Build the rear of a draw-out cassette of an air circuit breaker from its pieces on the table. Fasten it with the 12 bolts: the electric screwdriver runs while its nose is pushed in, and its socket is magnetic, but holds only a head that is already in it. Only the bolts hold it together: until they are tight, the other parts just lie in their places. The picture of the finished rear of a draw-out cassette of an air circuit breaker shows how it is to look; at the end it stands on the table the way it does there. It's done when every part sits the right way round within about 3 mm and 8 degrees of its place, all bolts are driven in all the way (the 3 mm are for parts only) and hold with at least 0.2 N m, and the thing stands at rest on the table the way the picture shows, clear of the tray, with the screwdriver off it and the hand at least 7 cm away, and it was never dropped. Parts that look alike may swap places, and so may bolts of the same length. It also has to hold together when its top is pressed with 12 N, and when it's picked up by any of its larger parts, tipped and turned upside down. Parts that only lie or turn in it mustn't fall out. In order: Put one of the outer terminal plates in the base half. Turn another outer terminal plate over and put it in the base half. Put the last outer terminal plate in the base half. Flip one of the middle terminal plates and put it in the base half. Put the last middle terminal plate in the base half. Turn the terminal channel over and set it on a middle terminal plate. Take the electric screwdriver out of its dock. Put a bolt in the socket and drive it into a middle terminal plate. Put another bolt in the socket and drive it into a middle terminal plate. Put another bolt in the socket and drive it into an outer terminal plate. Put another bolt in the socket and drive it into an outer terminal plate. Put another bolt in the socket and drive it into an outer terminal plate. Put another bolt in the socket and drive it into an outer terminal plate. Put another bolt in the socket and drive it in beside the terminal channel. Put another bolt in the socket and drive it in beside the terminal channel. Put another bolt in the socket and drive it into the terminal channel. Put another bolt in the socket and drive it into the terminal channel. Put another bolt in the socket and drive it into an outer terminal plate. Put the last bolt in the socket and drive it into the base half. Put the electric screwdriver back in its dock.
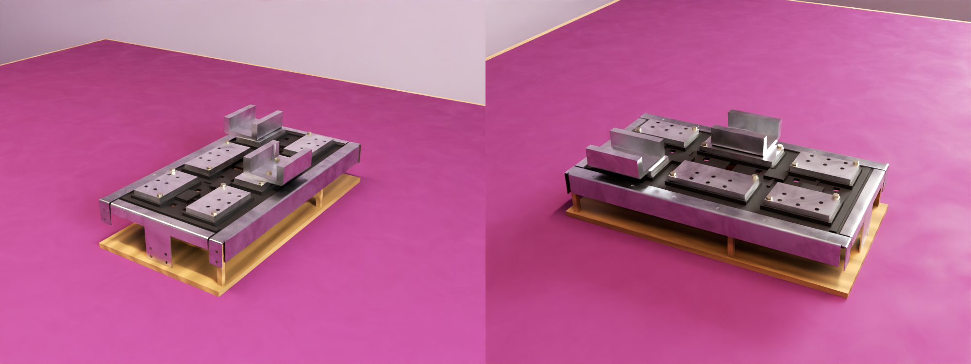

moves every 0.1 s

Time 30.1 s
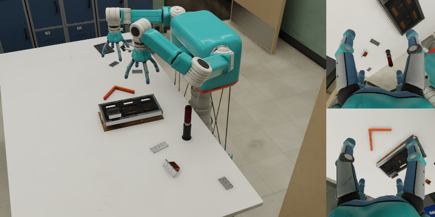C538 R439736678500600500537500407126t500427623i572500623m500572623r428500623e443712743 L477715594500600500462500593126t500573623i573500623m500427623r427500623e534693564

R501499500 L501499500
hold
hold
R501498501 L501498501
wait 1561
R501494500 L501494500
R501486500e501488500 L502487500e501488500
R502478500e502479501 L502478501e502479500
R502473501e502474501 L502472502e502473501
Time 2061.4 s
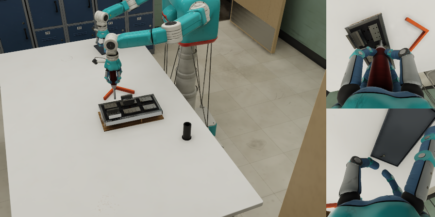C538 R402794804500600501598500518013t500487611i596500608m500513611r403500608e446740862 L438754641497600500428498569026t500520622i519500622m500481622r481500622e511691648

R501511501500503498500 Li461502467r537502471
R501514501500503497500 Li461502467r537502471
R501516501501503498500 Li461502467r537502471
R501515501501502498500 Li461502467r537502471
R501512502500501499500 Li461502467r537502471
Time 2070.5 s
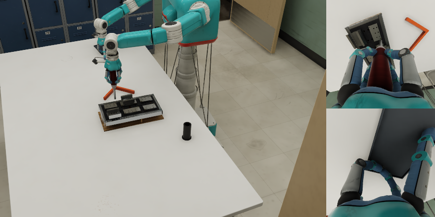C538 R402807805505600501599495511000t500495610i594500611m500506610r407500611e446742859 L438754641497600500428498569026t500520622i519500622m500481622r481500622e511692648

R501502501 Li461502467r537502471
Li461502467r537502471
Li461502467r537502471
Li461502467r537502471
Li461502467r537502471
Li461502467r537502471
Li461502467r537502471
Re493489503 Li461502467r537502471
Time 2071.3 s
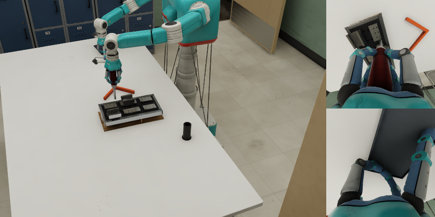C538 R402807805505600501599495511000t500495610i594500611m500506610r409500612e446742859 L438754641497600500428498569026t500520622i519500622m500481622r481500622e511692648

Li461502467r537502471
Li461502467r537502471
Li461502467r537502471
R502501501 Li461502467r537502471
R502499501 Li461502467r537502471
R501496501 Li461502467r537502471
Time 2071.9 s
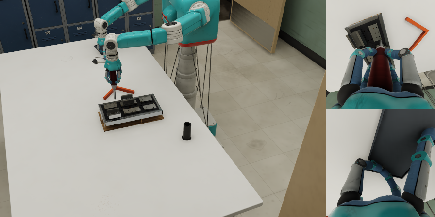C538 R402807805505600501599495511000t500495611i594500611m500506611r409500612e444739860 L438754641497600500428498569026t500520622i519500622m500481622r481500622e511692648

R501492501 Li461502467r537502471
R500491501t500504497m500493496r501500501 Li461502467r537502471
R501493501t500505496i499500501m500492495 Li461502467r537502471
R501495500m500492494r502500502 Li461502467r537502471
Rt500506495m500491493 Li461502467r537502471
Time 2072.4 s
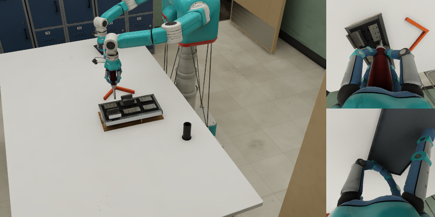C538 R402804806505600501599495511000t500495611i593500611m500506611r410500613e444738861 L438754641497600500428498569026t500520622i519500622m500481622r481500622e511692648

Ri499500501m500490493r502500502 Li461502467r537502471
Rt500507494m500489492 Li461502467r537502471
Ri498500501m500488491r501500500 Li461502467r537502471
Rt500508493m500488490r498500499 Li461502467r537502471
Rt500509493i499500501m500487490 Li461502467r537502471
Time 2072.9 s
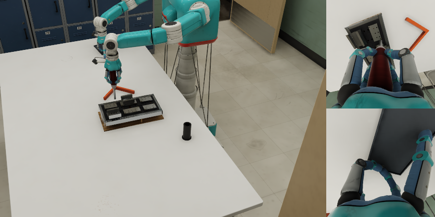C538 R402804806505600501599495511000t500495611i590500613m500505611r412500616e444738861 L438754641497600500428498569026t500520622i519500622m500481622r481500622e511692648

Rt500509492i496500503m500486489r497500498 Li461502467r537502471
Rt500510491m500486488 Li461502467r537502471
Ri498500502m500485487r499500499 Li461502467r537502470
Rt500511490i499500501 Li461502467r537502470
Rt500510491i499500501 Li461502467r537502471
Rt500507494i501500499m500489492r501500501 Li461502467r537502471
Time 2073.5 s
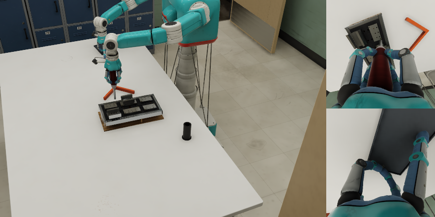C538 R402804806505600501599495511000t500496611i588500616m500505611r411500614e444738861 L438754641497600500428498569026t500520622i519500622m500481622r481500622e511692648

Rt500504496i503500498m500494495r502500501 Li461502467r537502471
Rt500503497i504500497m500495497r501500500 Li461502467r537502471
Ri505500496r498500498 Li461502467r537502471
Rm500496497r498500498 Li461502467r537502471
Rr498500499 Li461502467r537502471
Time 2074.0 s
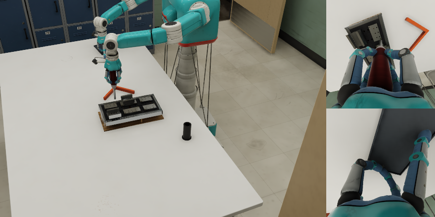C538 R402804806505600501599495511000t500495611i590500614m500505611r411500614e444738861 L438754641497600500428498569026t500520622i519500622m500481622r481500622e511692648

Li461502467r537502471
Ri503500498 Li461502467r537502471
Li461502467r537502471
Li461502467r537502471
Rr499500499 Li461502467r537502471
Rt500504497m500496498 Li461502467r537502471
Li461502467r537502471
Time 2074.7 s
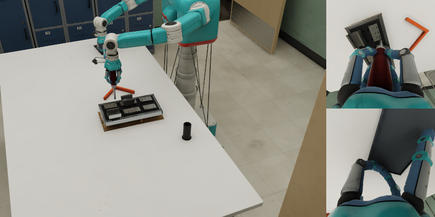C538 R402804806505600501599495511000t500496611i593500612m500505611r409500613e444738861 L438754641497600500428498569026t500520622i519500622m500481622r481500622e511692648

Li461502467r537502471
Li461502467r537502471
Li461502467r537502471
Li461502467r537502470
Li461502467r537502470
Li461502467r537502471
Li461502467r537502471
Rt500503498 Li461502467r537502471
Rm500495496 Li461502467r537502470
Li461502467r537502470
Li461502467r537502471
Li461502467r537502471
Li461502467r537502471
Li461502467r537502470
Li461502467r537502470
Li461502467r537502471
Li461502467r537502471
Li461502467r537502471
Li461502467r537502470
Li461502467r537502470
Li461502467r537502471
Li461502467r537502471
Li461502467r537502470
Li461502467r537502470
Li461502467r537502470
Li461502467r537502471
Li461502467r537502471
Li461502467r537502470
Li461502467r537502470
Li461502467r537502470
Li461502467r537502471
Li461502467r537502471
Li461502467r537502470
Li461502467r537502470
R501498501 Li461502467r537502470
R501498502500500501500 Li461502467r537502471
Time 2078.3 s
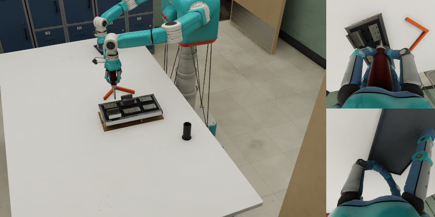C538 R402804806505600501599495511000t500496611i593500612m500504611r409500613e444738861 L438754641497600500428498569026t500520622i519500622m500481622r482500622e511692648

R501497504499500502500 Li461502467r537502471
R501497506499500503500 Li461502467r537502470
R501497506500500503500 Li461502467r537502470
R501498504500500503500 Li461502467r537502470
Li461502467r537502471
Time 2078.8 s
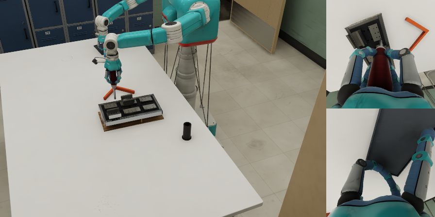C538 R402803808500600500599500511000t500496611i593500612m500504611r409500613e445738865 L438754641497600500428498569026t500520622i519500622m500481622r482500622e511692648

Li461502467r537502471
Li461502467r537502470
Li461502467r537502470
Li461502467r537502470
Li461502467r537502471
Li461502467r537502471
Li461502467r537502471
Rr501500501 Li461502467r537502470
R500500501i499500500 Li461502467r537502470
R500502501i499500501r502500501 Li461502467r537502471
R501503501i497500502r502500501 Li461502467r537502471
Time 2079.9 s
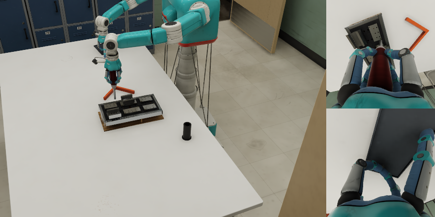C538 R402804808500600500599500511000t500496611i592500612m500504611r410500614e445738865 L438754641497600500428498569026t500520622i519500622m500481622r481500622e511692648

R502504501i495500503r503500502 Li461502467r537502471
R502504500i497500503r503500502 Li461502467r537502471
R501503500i495500503r504500503 Li461502467r537502471
R500502500i495500503r505500503 Li461502467r537502471
Rt500502498i498500501m500496497r502500501 Li461502467r537502471
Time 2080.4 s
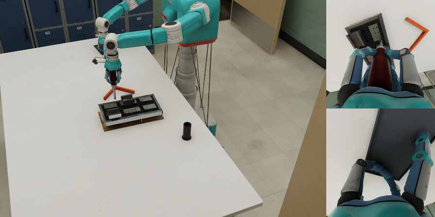C538 R402806808500600501599500511000t500496611i588500615m500504611r414500616e445739864 L438754641497600500428498569026t500520622i519500622m500481622r481500622e511692648

Rt500497500i502500498m500502499r496500497 Li461502467r537502471
Rt500492500i504500497m500507500 Li461502467r537502471
Rt500492501i504500497m500508501r492500494 Li461502467r537502471
Ri504500497m500507501r491500493 Li461502467r537502471
Ri505500496r494500495 Li461502467r537502471
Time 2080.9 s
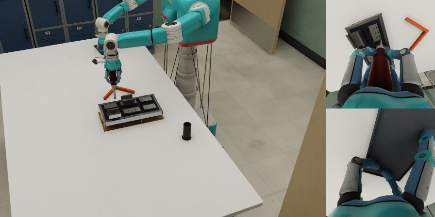C538 R402807808500600501599500511010t500488611i593500611m500512611r405500610e445739864 L438754641497600500428498569026t500520622i519500622m500481622r481500622e511692648

Rt500499500 Li461502467r537502471
Rt500499500 Li461502467r537502471
Li461502467r537502471
R501499500 Li461502467r537502471
Li461502467r537502471
Li461502467r537502471
Li461502467r537502471
Li461502467r537502471
Li461502467r537502471
Li461502467r537502471
Li461502467r537502471
Li461502467r537502471
R501499500 Li461502467r537502471
R501500500 Li461502467r537502471
R501501500 Li461502467r537502471
R501501500 Li461502467r537502471
Rm500501501 Li461502467r537502471
Li461502467r537502471
Li461502467r537502471
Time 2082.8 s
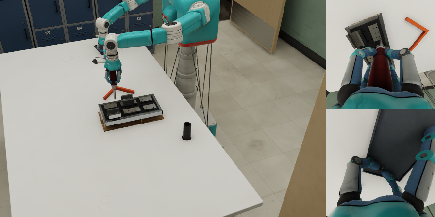C538 R402807808500600500599500511011t500488611i596500608m500512611r404500608e445739864 L438754641497600500428498569026t500520622i519500622m500481622r481500622e511692648

Rm500501502 Li461502467r537502471
Rt500499502 Li461502467r537502471
Li461502467r537502471
Rm500502502 Li461502467r537502471
Li461502467r537502471
Li461502467r537502471
Li461502467r537502471
Rt500498502m500502502 Li461502467r537502471
Li461502467r537502471
Li461502467r537502471
Li461502467r537502471
Li461502467r537502471
Li461502467r537502471
Rt500497502 Li461502467r537502471
Li461502467r537502471
Li461502467r537502471
Li461502467r537502471
Rm500503503 Li461502467r537502471
Li461502467r537502471
Li461502467r537502471
Li461502467r537502471
Li461502467r537502471
Rm500504503 Li461502467r537502471
Li461502467r537502471
Li461502467r537502471
Li461502467r537502471
Li461502467r537502471
Li461502467r537502471
Li461502467r537502471
Li461502467r537502471
Li461502467r537502471
Rt500497503 Li461502467r537502471
Rm500505503 Li461502467r537502471
Rt500504501m500497501 Li461502467r537502471
Rm500496500 Li461502467r537502471
Rt500505500m500495500 Li461502467r537502471
R501501501t500505500m500495500 Li461502467r537502471
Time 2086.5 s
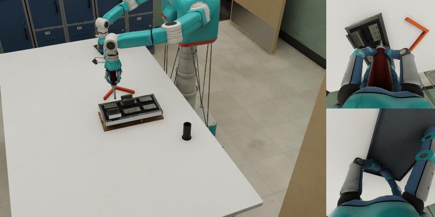C538 R402807807500600500599500511003t500492611i596500608m500508611r404500608e445739864 L438754641497600500428498569026t500520622i519500622m500481622r481500622e511692648

Rt500505500m500495500 Li461502467r537502471
Rm500496501 Li461502467r537502471
Rt500502498i500500501m500495497r500500501 Li461502467r537502471
Rt500502497i498500502m500495496r501500501 Li461502467r537502471
Ri496500503r502500502 Li461502467r537502471
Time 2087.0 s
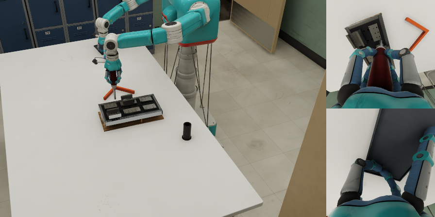C538 R402807807500600500599500511000t500494610i595500610m500506610r404500609e445739864 L438754641497600500428498569026t500520622i519500622m500481622r481500622e511692648

R501500501i497500502m500496497r504500504e498496501 Li461502467r537502471
Lt500472483i461502467r537502471
Rt500503499r503500503 Li461502467r537502471
R501499501r501500500 Li461502467r537502471
R501497501 Lt500472482i461502466r537502470
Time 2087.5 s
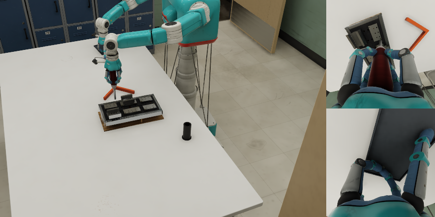C538 R402807808500600501599500511000t500495610i592500612m500506610r408500613e444738864 L438754641497600500428498569026t500521622i519500622m500481622r481500622e511692648

R501495501i501500499 Li461502466r537502470
R501492500t500504497m500494496 Li461502467r537502471
R501491500i502500499m500493495 Li461502467r537502471
R500492500t500505497r497500498 Li461502467r537502471
R500494501t500505496m500492494 Li461502467r537502471
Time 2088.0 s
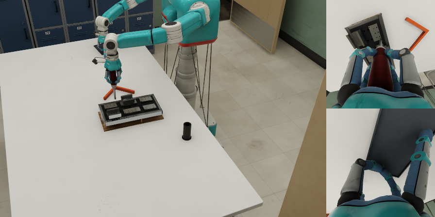C538 R402804808500600500599500511000t500495610i592500613m500506611r410500614e444737865 L438754641497600500428498569026t500521622i519500622m500481622r481500622e511692648

Rm500491493 Li461502467r537502471
Rt500506495i499500501m500490492r499500499 Li461502467r537502471
R501499500m500489492 Li461502467r537502471
Rt500507495m500489491 Li461502467r537502470
Rm500489492 Li461502467r537502470
Rt500504497m500493495 Li461502467r537502471
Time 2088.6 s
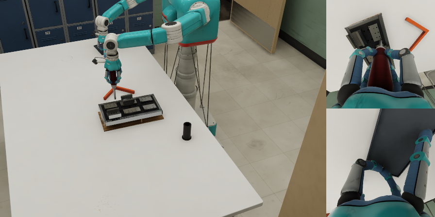C538 R402804808500600500599500511000t500496610i591500613m500506611r411500615e444737865 L438754641497600500428498569026t500521622i519500622m500481622r481500622e511692648

Rt500502498i501500499m500495496 Li461502467r537502471
Rr496500497 Li461502467r537502471
Li461502467r537502471
Ri502500498m500495497 Li461502467r537502471
Li461502467r537502471
Ri503500497 Li461502467r537502471
Rr499500499 Li461502467r537502471
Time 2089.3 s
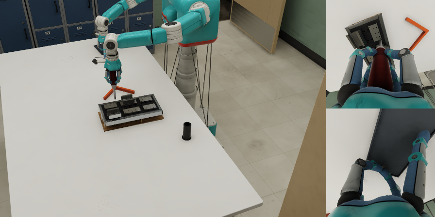C538 R402804808500600500599500511000t500495610i589500615m500505610r408500612e444737865 L438754641497600500428498569026t500521622i519500622m500481622r481500622e511692648

Li461502467r537502471
Li461502467r537502471
Li461502467r537502471
Li461502467r537502471
Li461502467r537502471
Li461502467r537502471
Rt500503499 Li461502467r537502471
Li461502467r537502471
Li461502467r537502471
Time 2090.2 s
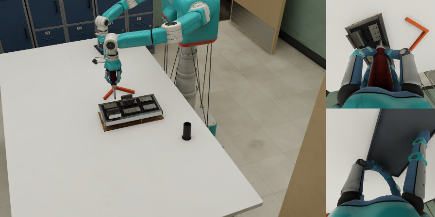C538 R402804808500600500599500511000t500496611i589500615m500505611r409500613e444737865 L438754641497600500428498569026t500521622i519500622m500481622r481500622e511692648

Rm500495496 Li461502467r537502471
Rt500503498 Li461502467r537502471
Li461502467r537502471
Li461502467r537502471
Li461502467r537502471
Li461502467r537502471
Li461502467r537502471
Li461502467r537502471
Li461502467r537502471
Li461502467r537502471
Li461502467r537502471
Li461502467r537502471
Li461502467r537502471
Li461502467r537502471
Li461502467r537502471
Li461502467r537502471
Li461502467r537502471
Li461502467r537502471
Rm500494496 Li461502467r537502471
Rt500504497m500493495r499500499 Li461502467r537502471
Rt500505496i503500497 Li461502467r537502471
Rm500492494 Li461502467r537502471
Rt500506496i503500498m500491493r499500499 Li461502467r537502471
Rt500507495m500490492 Li461502467r537502471
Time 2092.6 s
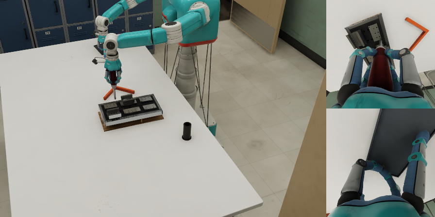C538 R402804808500600500599500511000t500496611i589500615m500505611r410500614e444737865 L438754641497600500428498569026t500521622i519500622m500481622r481500622e511692648

Ri502500498r499500499 Li461502467r537502471
Rt500504497m500493495 Li461502467r537502471
Ri502500499m500494496r497500497 Li461502467r537502471
Li461502467r537502471
Rm500493495 Li461502467r537502471
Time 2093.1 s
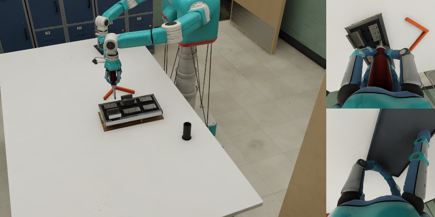C538 R402804808500600500599500511000t500496611i590500614m500505611r412500615e444737865 L438754641497600500428498569026t500521622i519500622m500481622r481500622e511692648

Rt500505496m500492494 Li461502467r537502471
Ri499500500 Li461502467r537502471
Rt500506495m500491493 Li461502467r537502471
Ri497500502m500490492r497500497 Li461502467r537502471
Rt500507494m500489491 Li461502467r537502471
Ri497500502m500488491 Li461502467r537502471
Rt500508493m500488490r497500498 Li461502467r537502471
Ri498500502m500487489 Li461502467r537502471
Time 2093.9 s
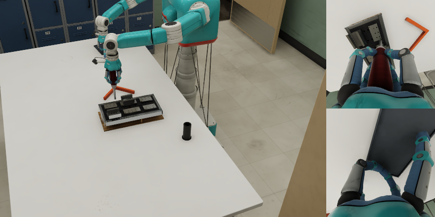C538 R402804808500600500599500511000t500496611i587500615m500505611r412500615e444737865 L438754641497600500428498569026t500521622i519500622m500481622r481500622e511692648

Rt500509492m500486488 Li461502467r537502471
Ri498500501r499500499 Li461502467r537502471
Rt500507495i499500500m500490492 Li461502467r537502471
Rt500504497i501500499m500494495r499500499 Li461502467r537502471
R501497500i503500498m500494496r500500499 Li461502467r537502471
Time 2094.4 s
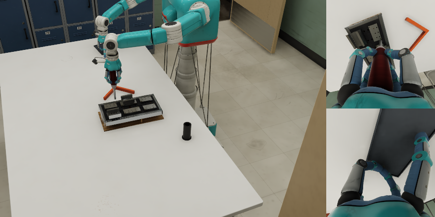C538 R402804808500600500599500511000t500497611i587500616m500505611r410500614e444737865 L438754641497600500428498569026t500521622i519500622m500481622r481500622e511692648

R501494500 Li461502467r537502471
R501491500m500493495r502500501 Li461502467r537502471
R501490501t500505496i499500501m500492494r503500502 Li461502467r537502471
R501491501i496500503 Li461502467r537502471
Ri494500504r504500503 Li461502467r537502471
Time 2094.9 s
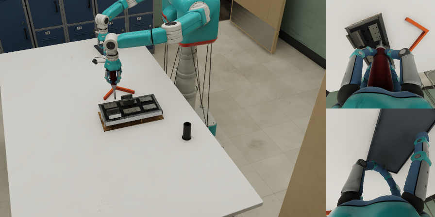C538 R402800808500600500599500511000t500497611i586500616m500505611r413500615e443735866 L438754641497600500428498569026t500521622i519500622m500481622r481500622e511692648

Rr505500503 Li461502467r537502471
Rt500504497i496500502m500493495r506500503 Li461502467r537502471
Ri497500502m500494496r506500503 Li461502467r537502471
Rt500503497i497500501 Li461502467r537502471
Rm500495496r501500501 Li461502467r537502471
Ri500500499 Li461502467r537502471
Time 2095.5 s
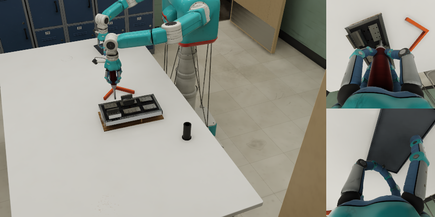C538 R402800808500600500599500511000t500496611i580500619m500505611r420500619e443735866 L438754641497600500428498569026t500521622i519500622m500481622r481500622e511692648

Rt500503498i502500499r499500500 Li461502467r537502471
Rm500495497r498500499 Li461502467r537502471
Ri502500499 Lt500471482i461502467r537502471
R501498500r498500499 Li461502467r537502471
R502497499499498500500i501500499 L501494500i461502467r537502471
R503495498498496500500 L500490501i461502467r537502471
R505493497497493501500i501500499 L501485504501500500500i461502467r537502471
R507490495496489501500i501500500 L502482508502501500500i461502467r537502471
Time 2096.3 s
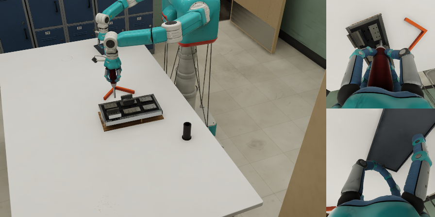C538 R403799807499600498598501517000t500496611i582500618m500505612r417500618e443735867 L438751641498600500428498569026t500521622i519500622m500481622r481500622e511690648

R509488492495487501500r499500500 L505483516505503501500i461502467r537502471
R510486491494485501500i501500500 L507487525508505501500i461502467r537502471
R510486491494484501500 L510492534510507501500i461502467r537502471
R510486491494483502500r499500499 L511495542512509502500i461502467r537502471
R511487490494483502500r498500499 L511497545513509503500i461502467r537502471
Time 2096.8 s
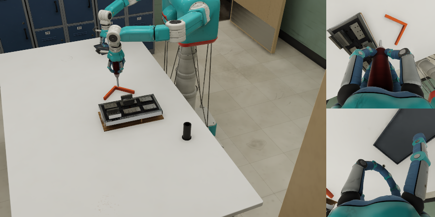C538 R407792801499599487589507544000t500496611i584500618m500505612r416500618e444733871 L441746657496599516436485576026t500521622i519500622m500481622r482500622e516689646

R511488490494484502500 L510497546514509503500i461502467r537502471
R510488490494484503500r500500499 L510497547514509504500i461502467r537502471
R510488490494484504500r498500498 L511498547514509504500i461502467r537502471
R511489490494484504500r498500498 L511498546514509504500i461502467r537502471
R511490490494484504500r501500501 L510497545514509505500i461502467r537502471
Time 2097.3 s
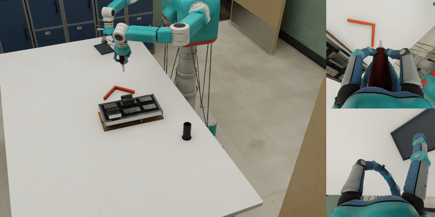C538 R413787795499597476571518568000t500496611i584500618m500505612r413500616e444732874 L447746683495591541451462578026t500521622i519500622m500481622r482500622e520692644

R510490490494484504500r503500502 L510498546513509506500i461502467r537502471
R510490489494485504500 L510498546513508506500i461502467r537502471
R511490489494485505500 L511498546514508506500i461502467r537502471
R511491488493485506500 L511498545514507506500i461502467r537502471
R510492489493484506500 L511499543512506506500i461502467r537502471
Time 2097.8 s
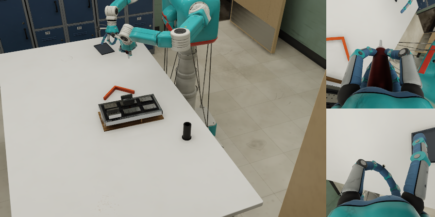C538 R418782789499594465546532583000t500496611i584500618m500505612r416500618e445732875 L452746708494577564469438572026t500521622i519500622m500481622r482500622e521699643

R510492490494484506500 L510500540510506506500i461502467r537502471e497511502
R510492490494485507500e502502502 L507502531508504504500i461502467r537502471
R511493490494486507500 L504503522505502503500i461502467r537502471e495508502
R511495491494486507500 L503503513503501501500i461502467r537502471
R509491490494485508500 L501498507i461502467r537502471
